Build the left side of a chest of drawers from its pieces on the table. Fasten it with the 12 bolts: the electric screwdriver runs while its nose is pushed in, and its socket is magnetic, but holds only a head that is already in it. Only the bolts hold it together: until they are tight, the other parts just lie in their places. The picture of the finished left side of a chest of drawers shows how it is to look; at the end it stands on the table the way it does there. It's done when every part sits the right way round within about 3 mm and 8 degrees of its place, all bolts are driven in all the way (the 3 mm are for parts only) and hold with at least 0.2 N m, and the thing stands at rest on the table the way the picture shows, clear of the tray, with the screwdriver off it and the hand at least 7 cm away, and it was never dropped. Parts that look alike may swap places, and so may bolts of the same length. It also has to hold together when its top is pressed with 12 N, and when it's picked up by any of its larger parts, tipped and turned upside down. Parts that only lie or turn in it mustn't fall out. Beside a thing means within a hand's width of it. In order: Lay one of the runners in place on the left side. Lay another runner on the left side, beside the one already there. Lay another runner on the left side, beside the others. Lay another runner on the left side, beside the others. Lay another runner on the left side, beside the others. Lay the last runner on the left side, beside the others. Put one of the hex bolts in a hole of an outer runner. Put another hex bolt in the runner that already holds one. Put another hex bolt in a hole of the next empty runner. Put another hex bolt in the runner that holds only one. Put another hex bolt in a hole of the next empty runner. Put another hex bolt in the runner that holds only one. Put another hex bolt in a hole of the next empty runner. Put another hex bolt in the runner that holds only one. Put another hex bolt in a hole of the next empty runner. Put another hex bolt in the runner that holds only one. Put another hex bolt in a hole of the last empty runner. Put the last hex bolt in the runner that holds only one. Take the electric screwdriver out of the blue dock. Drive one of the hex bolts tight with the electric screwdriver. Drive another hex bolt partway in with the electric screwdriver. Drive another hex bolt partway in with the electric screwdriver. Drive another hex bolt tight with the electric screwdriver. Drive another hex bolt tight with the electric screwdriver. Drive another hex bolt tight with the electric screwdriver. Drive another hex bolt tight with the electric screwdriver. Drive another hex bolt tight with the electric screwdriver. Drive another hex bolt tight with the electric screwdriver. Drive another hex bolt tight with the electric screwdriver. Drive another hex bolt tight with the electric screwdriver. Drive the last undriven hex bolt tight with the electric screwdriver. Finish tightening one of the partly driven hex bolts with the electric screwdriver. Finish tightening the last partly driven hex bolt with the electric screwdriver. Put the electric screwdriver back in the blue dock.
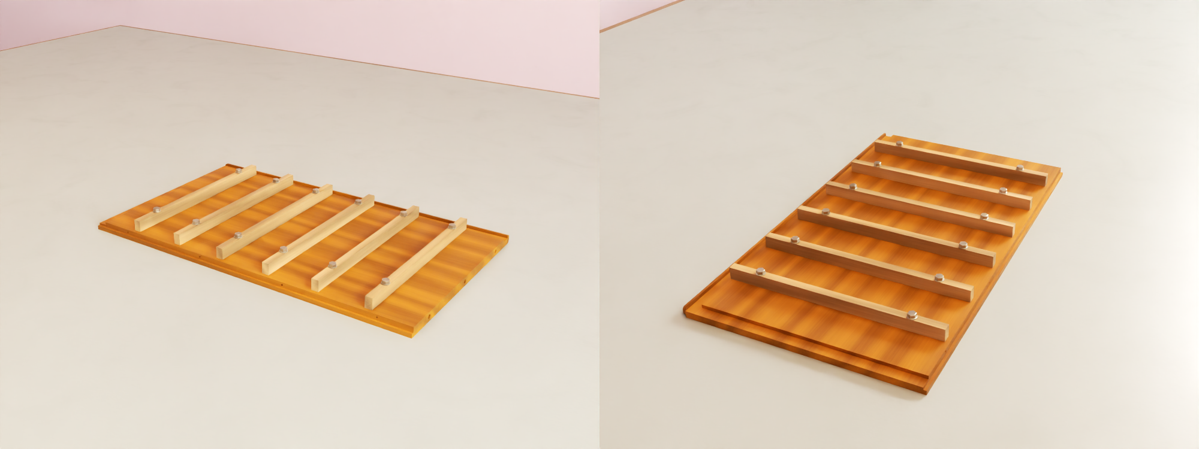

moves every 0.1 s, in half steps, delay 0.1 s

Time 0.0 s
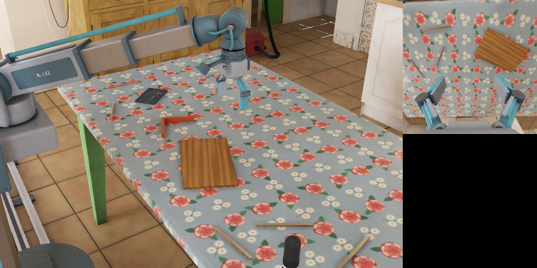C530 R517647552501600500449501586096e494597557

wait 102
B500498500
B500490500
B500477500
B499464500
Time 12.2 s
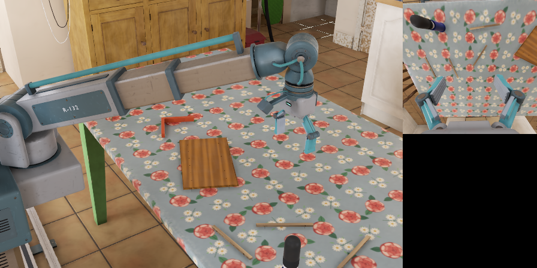C530 R551647495501600500449501586096e528597500

hold
hold
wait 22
R500500500500500500460
R498510503500502500460
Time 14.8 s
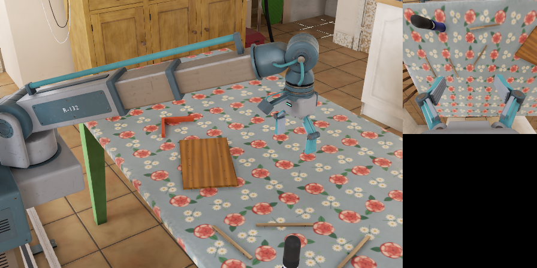C530 R551647494501600500449501586096e528597500

R497522508500506500460
R497540515500510500460
R496556519500514500460
R497572525500518500460
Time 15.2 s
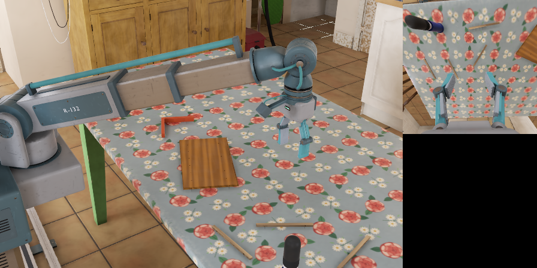C530 R550652496501600500452501588056e527600501

R496584529500522500471
R495598535500526500500
R491610537500528500500
R490616539500530500500
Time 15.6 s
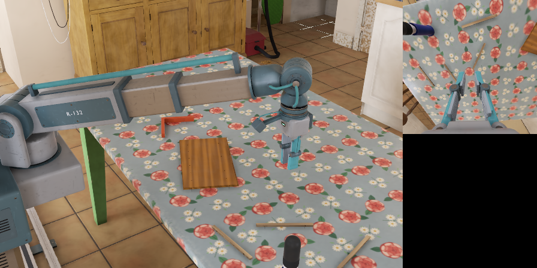C530 R550666501501600499464501593020e526612505

R491618540500530500500
R494616540500530500500
R494612540500530500500
R492604536500528500500
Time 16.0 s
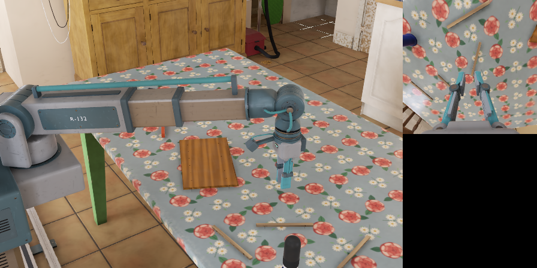C530 R549686508501600499480501598020e524629511

R491596533501526498500
R492584529501522498500
R493572524500520500500
R495558518500516500500
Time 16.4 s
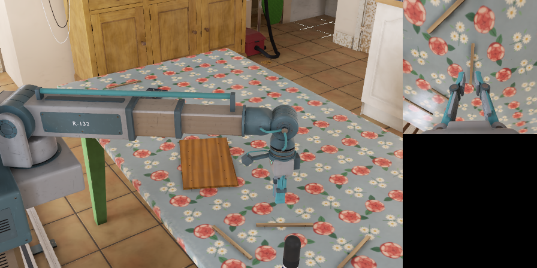C530 R547702513501600499495501600020e523643516

R497546515500512500500
R498528510
R498514506
R499506502
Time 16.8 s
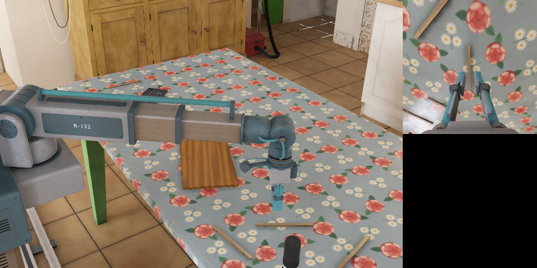C530 R547709515501600499501501600020e522650518

hold
hold
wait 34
R506506499
R514514498
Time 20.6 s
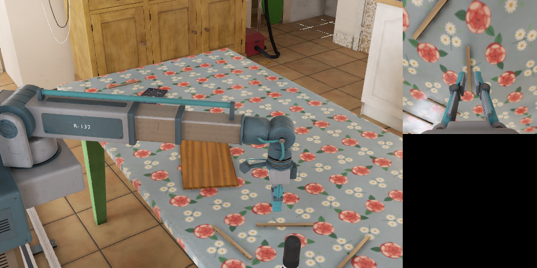C530 R547709515501600499501501600020e522651518

R523528494
R530540492500502500500
R529550494
R525556496
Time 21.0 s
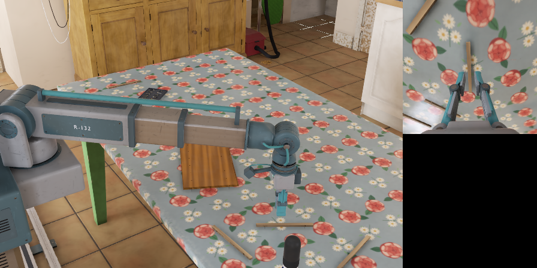C530 R550714514501600499502501600020e525654518

R517554497
R508548499
R504538501
R502530501
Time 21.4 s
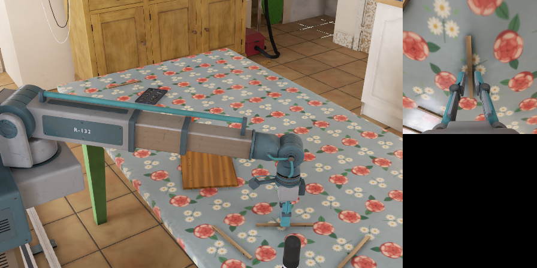C530 R553723514501600499502501600020e529662517

R502520501
hold
hold
hold
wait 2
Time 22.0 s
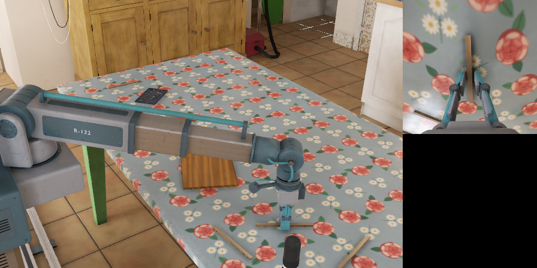C530 R553725514501600500502500600020e529665517

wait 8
R500506500500500500490
R500506500500500500490
R500506500500500500490
R500506500500500500493
R500504500500500500496
